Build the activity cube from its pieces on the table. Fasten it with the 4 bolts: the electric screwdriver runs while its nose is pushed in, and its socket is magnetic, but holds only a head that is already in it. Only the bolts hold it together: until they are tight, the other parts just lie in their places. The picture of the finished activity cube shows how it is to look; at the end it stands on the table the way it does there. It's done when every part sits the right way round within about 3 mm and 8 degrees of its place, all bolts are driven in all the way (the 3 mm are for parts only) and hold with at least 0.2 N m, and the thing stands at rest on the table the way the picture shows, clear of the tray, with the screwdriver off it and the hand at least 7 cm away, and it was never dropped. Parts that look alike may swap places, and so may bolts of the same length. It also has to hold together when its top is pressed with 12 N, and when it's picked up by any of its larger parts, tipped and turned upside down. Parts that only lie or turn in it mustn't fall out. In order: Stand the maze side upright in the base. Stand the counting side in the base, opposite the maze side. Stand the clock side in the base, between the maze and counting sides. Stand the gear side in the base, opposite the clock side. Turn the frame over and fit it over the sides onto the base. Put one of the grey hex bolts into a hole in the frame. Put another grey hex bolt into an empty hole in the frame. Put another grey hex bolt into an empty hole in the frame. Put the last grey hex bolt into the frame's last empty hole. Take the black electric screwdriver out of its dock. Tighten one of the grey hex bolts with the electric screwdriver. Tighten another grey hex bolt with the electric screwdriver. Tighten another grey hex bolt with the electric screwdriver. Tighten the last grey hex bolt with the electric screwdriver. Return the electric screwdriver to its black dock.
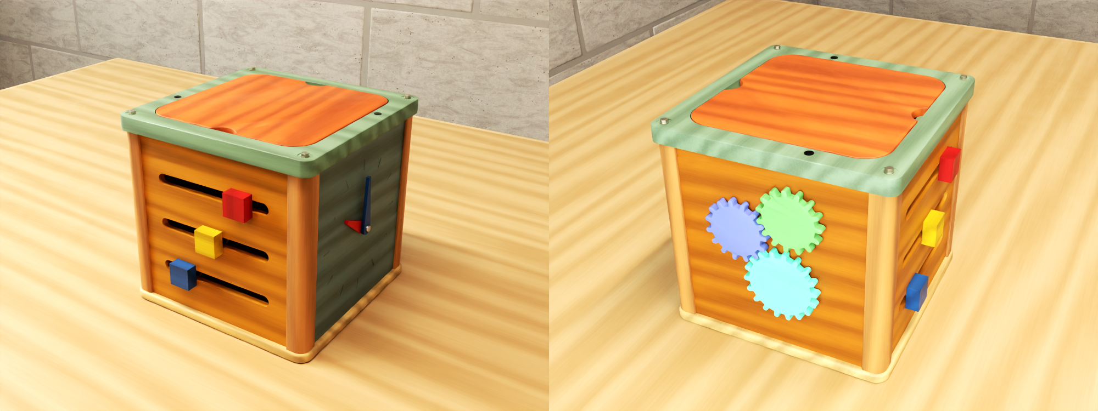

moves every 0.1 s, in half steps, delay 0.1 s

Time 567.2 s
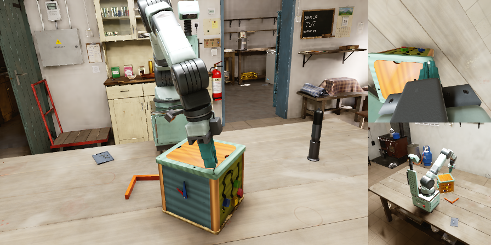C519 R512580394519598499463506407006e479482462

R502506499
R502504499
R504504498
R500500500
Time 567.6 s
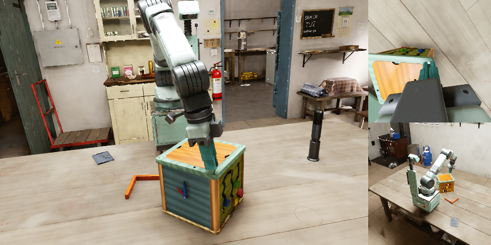C519 R512581394519598499463506407006e479482461

hold
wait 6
R499500498
hold
R502500499
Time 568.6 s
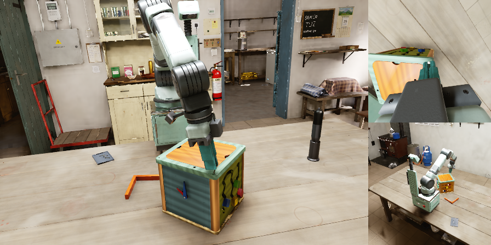C519 R512581394519598499463506407006e479482461

R503500501
R503502501
R502502499499500498500
R500502500496500491500
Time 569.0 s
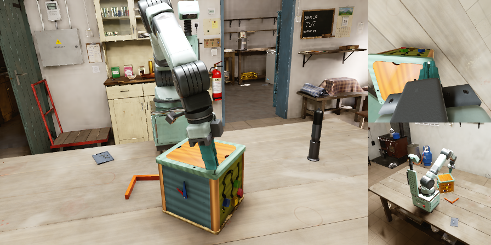C519 R513582394518598499463506407006e479482461

R498500501492500481500
R498502501490500476500
R496502502489500474500
R498502501490500476500
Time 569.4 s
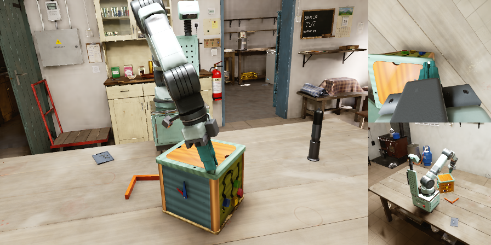C519 R512582394529596495464506407006e473482462

R498502501494500479500
R497502499496500484500
R497504499495500489500
R497504499497500493500
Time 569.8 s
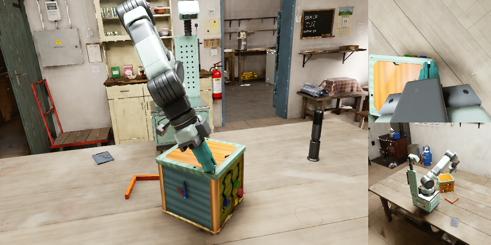C519 R512582394543590490465507407006e462483463

hold
R500502500499500498500
R500500500
hold
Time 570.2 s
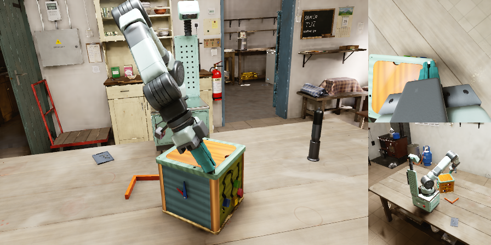C519 R512583394546588489465507406006e460484463

hold
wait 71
R500500500500500500514
R500500500500500500510
hold
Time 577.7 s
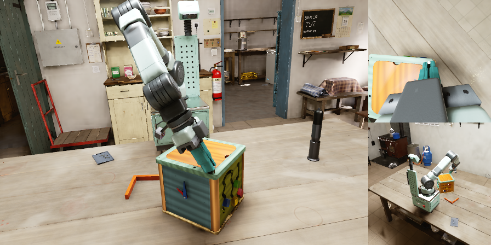C519 R512583394547588489465507406014e460484463

hold
R496498500500502500500
R486484502504508500500
R468474502512518502508
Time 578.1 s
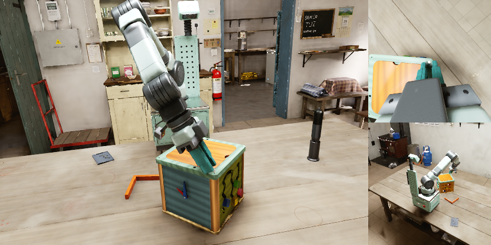C519 R511583394546588489464507407016e459484463

R446478505518526501500
R424490509522530502500
R412498512522532502500
R407500516522534500500
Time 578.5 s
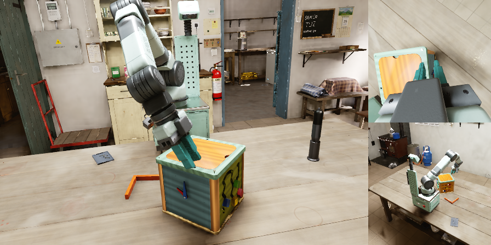C519 R499579395543590492448518417024e458481466

R401504521522534500500
R400508525522534500500
R395510530522534500500
R396508536523534499500
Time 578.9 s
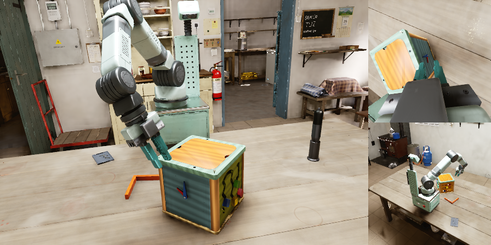C519 R478580400542591495429529436024e452480470

R396510542523534499500
R402510546522534500500
R406514549521532498500
R408514550521532498500
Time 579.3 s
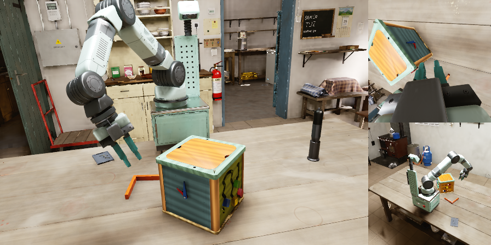C519 R457582409541591499416538460024e445479474

R405516554523534497500
R410514556523532497500
R408516566523532497500
R415516571521532498500
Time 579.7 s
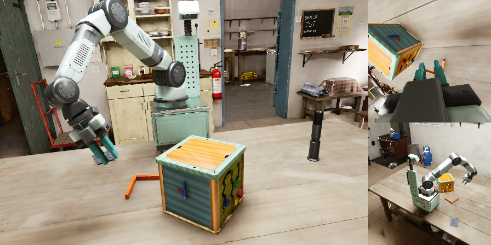C519 R438585420544590503411544487024e438481477

R419518578523534497500
R428518577522534495500
R431522580522534495500
R433524585522532495500
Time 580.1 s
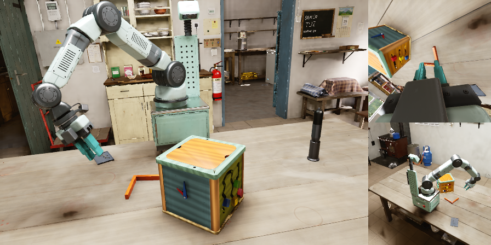C519 R422588436547588506413546516024e431482482

R437522588524534495500
R441520589523534493500
R447522593521534494500
R450524600523534493500
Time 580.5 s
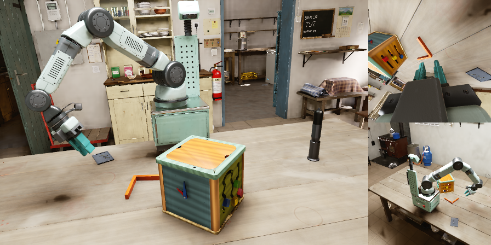C519 R409593454553585508422545544024e423485486

R455524601525534492500
R462526598525534492500
R471530598525536492500
R479532603525536492500
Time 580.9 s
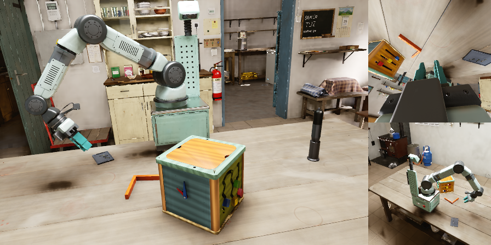C519 R400598475559580508439538569024e416489492

R486532603524536490500
R489532601525538488500
R493536600527538487500
R497542598527538487500
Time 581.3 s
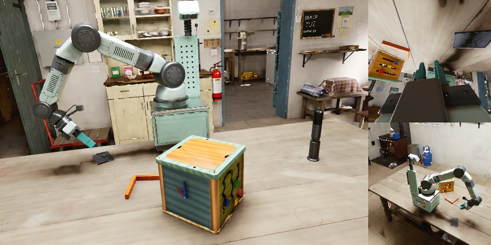C519 R397605496567574504463528589024e408495499

R503552598528538484500
R510558589528540484500
R513562575526538485500
R511562560524534484500
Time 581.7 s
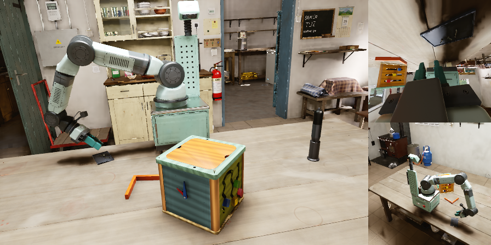C519 R398615515575566498492511599024e399507506

R509554537517524489500
R504544520510514494500
R502522506
hold
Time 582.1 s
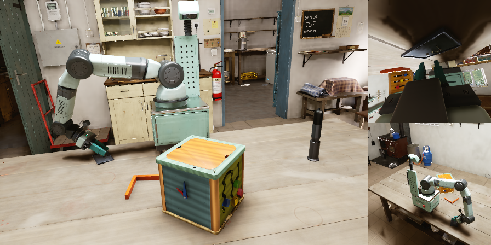C519 R400626522579560493508500600024e394520511

R500500500
hold
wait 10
R500500500500500500489
R499504498
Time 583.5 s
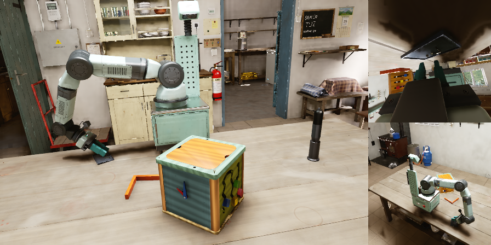C519 R400626522579561493508501600024e393521511

R499510498500498500500
R499514498
R501512497
R502510499
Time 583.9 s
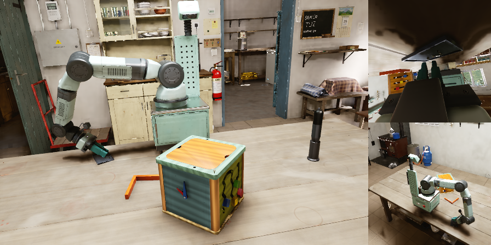C519 R400628522579561494507501600013e393522511

R500508500
R498506501
R500506500
R500506500
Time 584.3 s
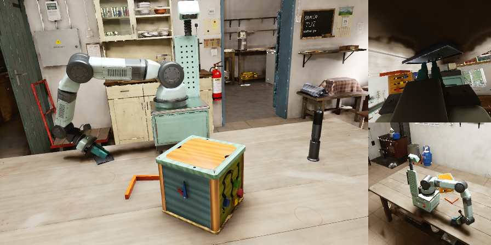C519 R400630522579561494507501600013e393524511

hold
R498504501
R498504501
R500504500
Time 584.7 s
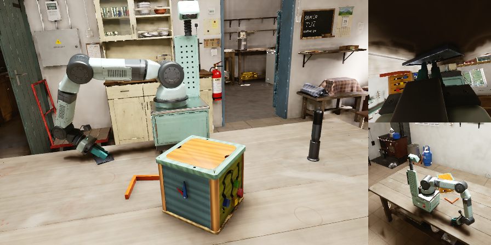C519 R400630522579561494507501600013e393525511

R500500500
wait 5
R500500500500500500487
hold
hold
